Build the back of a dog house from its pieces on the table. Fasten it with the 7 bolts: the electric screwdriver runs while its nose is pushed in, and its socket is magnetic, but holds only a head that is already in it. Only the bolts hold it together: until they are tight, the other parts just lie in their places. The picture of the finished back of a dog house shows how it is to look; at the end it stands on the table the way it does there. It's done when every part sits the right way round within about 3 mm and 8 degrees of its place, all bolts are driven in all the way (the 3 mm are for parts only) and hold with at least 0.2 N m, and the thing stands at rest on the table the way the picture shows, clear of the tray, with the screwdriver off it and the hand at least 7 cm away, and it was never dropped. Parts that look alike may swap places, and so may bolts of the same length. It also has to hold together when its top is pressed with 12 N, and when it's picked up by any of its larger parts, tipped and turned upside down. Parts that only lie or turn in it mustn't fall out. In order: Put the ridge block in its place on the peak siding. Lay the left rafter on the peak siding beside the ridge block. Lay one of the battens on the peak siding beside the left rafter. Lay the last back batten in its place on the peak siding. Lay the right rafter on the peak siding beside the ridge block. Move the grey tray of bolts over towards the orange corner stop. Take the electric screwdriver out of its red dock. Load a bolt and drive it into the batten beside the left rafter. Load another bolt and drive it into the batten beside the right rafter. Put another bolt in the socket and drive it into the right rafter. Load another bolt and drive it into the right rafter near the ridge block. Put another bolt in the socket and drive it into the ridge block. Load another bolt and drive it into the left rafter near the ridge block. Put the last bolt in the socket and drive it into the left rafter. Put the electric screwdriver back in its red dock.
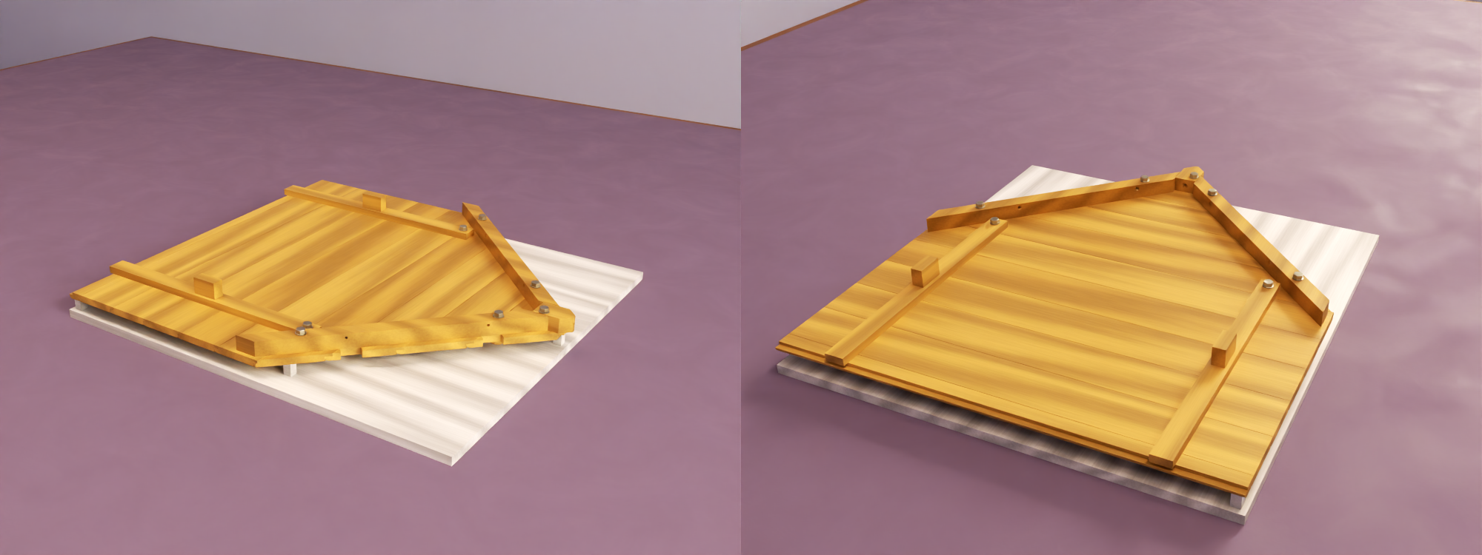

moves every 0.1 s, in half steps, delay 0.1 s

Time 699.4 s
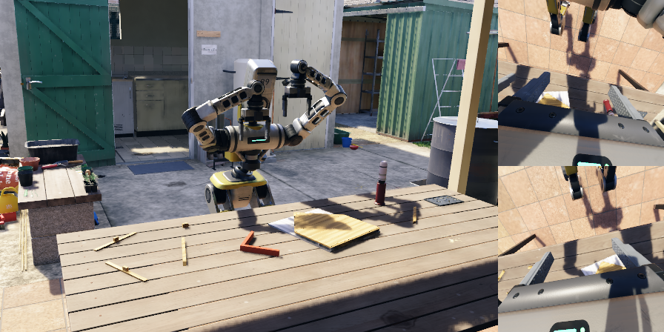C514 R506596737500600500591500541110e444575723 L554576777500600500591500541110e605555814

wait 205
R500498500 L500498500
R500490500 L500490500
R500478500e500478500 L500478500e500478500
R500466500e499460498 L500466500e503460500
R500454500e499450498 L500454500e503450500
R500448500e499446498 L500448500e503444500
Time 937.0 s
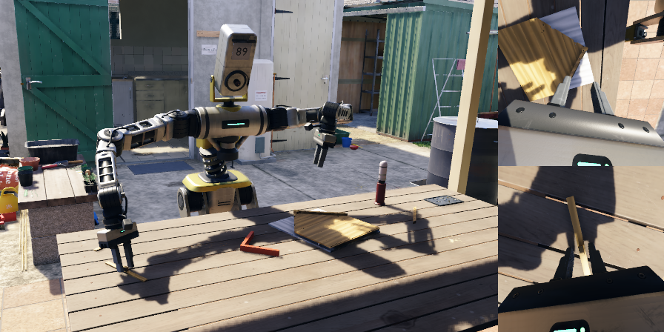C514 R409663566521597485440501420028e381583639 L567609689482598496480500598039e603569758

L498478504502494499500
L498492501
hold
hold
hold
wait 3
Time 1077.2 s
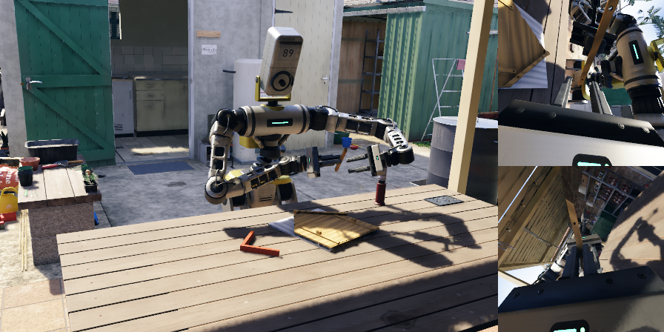C514 R589600681596480482504577436009e470632668 L599611692407530519487421560044e650585751

R500408486466510480500 L563500519493446480509
R495396489464512477500e527480476 L571504521495440476500
R490390493463512475500 L577506519498438477510
R488392494462512473500 L584510521501438477500
R484396494462512473500 L587514526504440478509
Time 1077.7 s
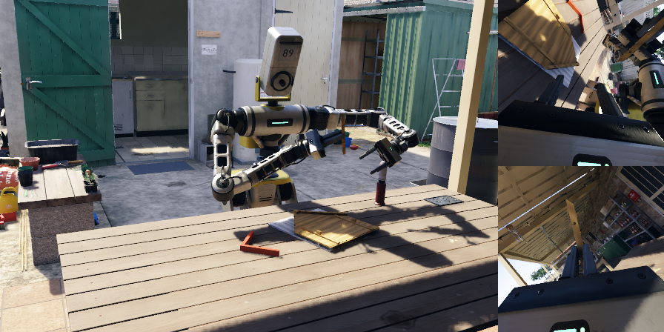C514 R587573678587454483510550414009e477628662 L619612697418548469443430543063e648577781

R481398501460510472500 L594514532507442478500
R479396508459510470500e531484488 L598514538509442479508e457480574
R476398515458510468500 L597518539512442482500
R475402520460510467500e538494502 L592522540513444484509
R469412525459510466500e533482494 L591528541514448485500
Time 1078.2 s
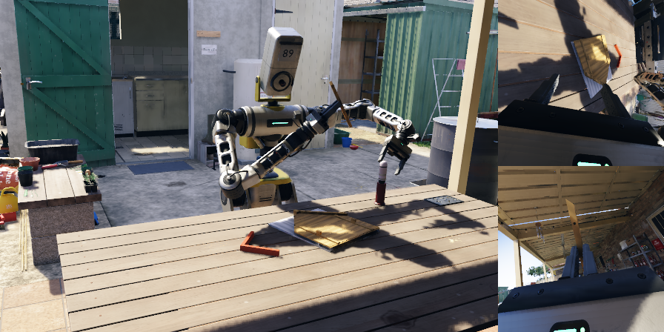C514 R582545680569428499509510401009e485623659 L645616707457565437418443496089e637570803

R462420529456510465500 L589530542514448485508
R456426538453510462500 L593532545516448488500
R451432545451508459500 L596530545519448489508e489480508
R448446551450506457500 L597536544520446491500
R447462557450504457500 L593540542519446492504
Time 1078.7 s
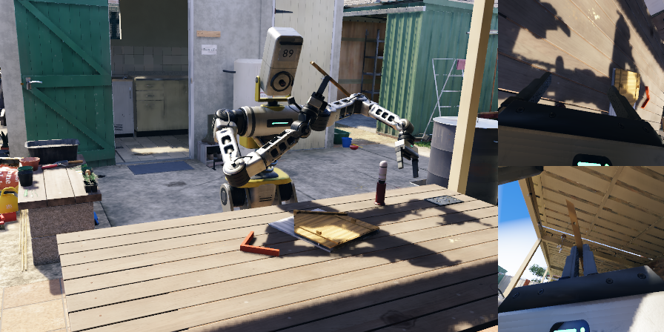C514 R570524690541414530495466406009e489609650 L671625719498578438427457448105e631564810

R447480560450504457500 L590540544520446493500
R446496563450502457500 L587542546520446498500
R446514558450500457500 L587542546520444501500e526500467
R448530554449498455500 L585542548521444502500
R444548557446496455500 L582540547522444504500
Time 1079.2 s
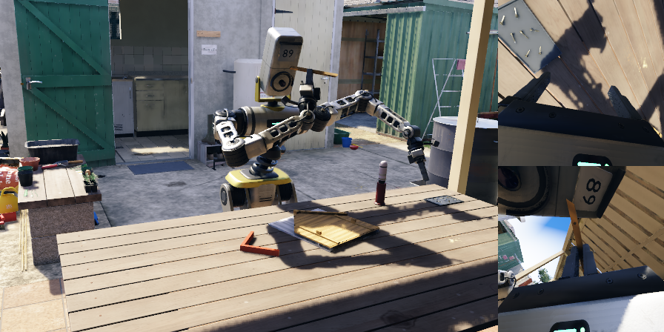C514 R556522704509427567472433431010e488589643 L696636732527588461464472411109e635560803

R444560559444496456500 L578542545522442507500
R451576545448494458500 L577544543521438509500
R457590533449492460500 L574546543521438512500
R466600521452490463500 L559546539519444513500
R473604514453490465500 L545540532516450513500
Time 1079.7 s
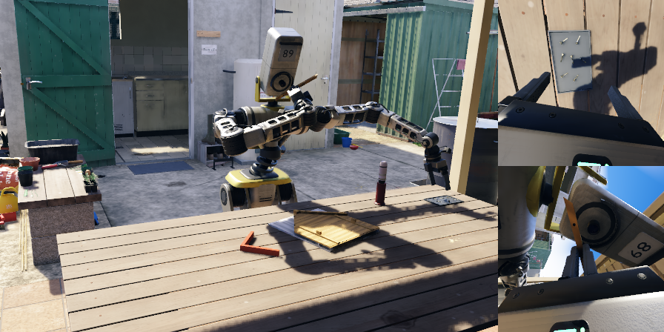C514 R542543717482470594445424465009e487579642 L717648744531595497519490402109e645571790

R475608503452490468500 L531528522511462509500
R477612495454490469500 L514518512507476507500
R480612489456490472500 L503508505
R485606486457490474500
R489602481458488476500 L500500500
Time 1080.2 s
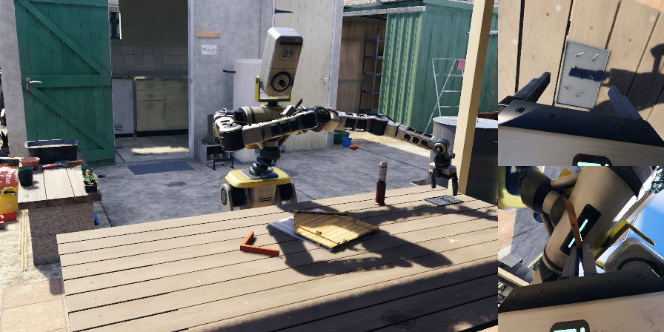C514 R536573716471519594426433490009e485576642 L723653749524597511543499410109e648584777

R493600473458488476500
R496600466459490477500
R498600460459490480500
R504598453459490480500
R509594447458490478500
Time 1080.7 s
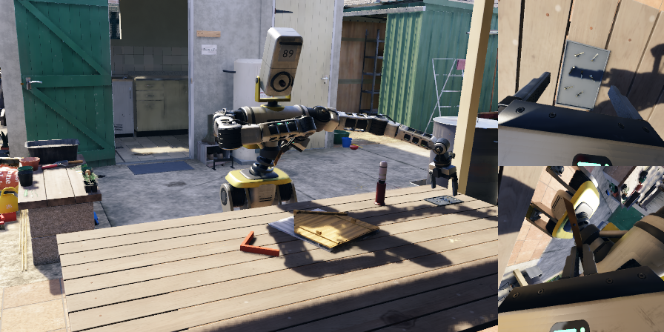C514 R535601707470559575413450504009e484575641 L723653749524597511543500410109e648584778

R511590443457490481500
R512586440457490481500
R514582436457490481500
R513578432456490482500
R517576427454490484500
